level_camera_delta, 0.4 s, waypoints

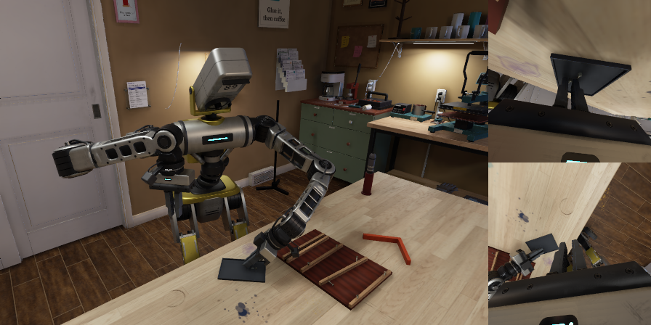R -187 423 722, 0 100 0, -98 0 19, 11. L 17 661 805, -63 77 14, -21 0 -98, 8. Base. Camera 679, 0 36 93, 100 0 0

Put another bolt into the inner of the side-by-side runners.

R501500500 L500497500500500500492 B500500501
